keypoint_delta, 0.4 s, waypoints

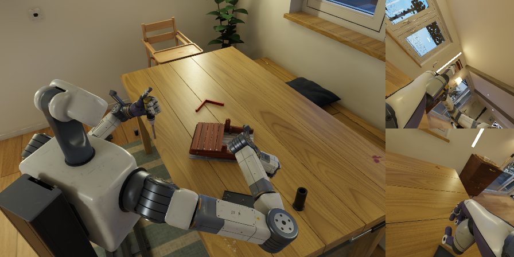R 234 894 801, 3 98 21, 99 0 -16, 6, tips 18 31 106, 18 63 108, 6 43 74, -10 40 66, -21 39 60. L -213 646 932, 40 -24 -88, -83 30 -46, 0, tips 69 -93 80, 22 -49 87, 5 -44 82, -11 -42 78, -29 -46 75. Base. Camera 1037, -4 63 78, 100 7 0

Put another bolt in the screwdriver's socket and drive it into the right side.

R499500502496501500505501499t500500500i500500500m500500500r500500499l500500500 L499500502500501501500501501t496498500i500501497m500500496r500499497l500500499 B549563419
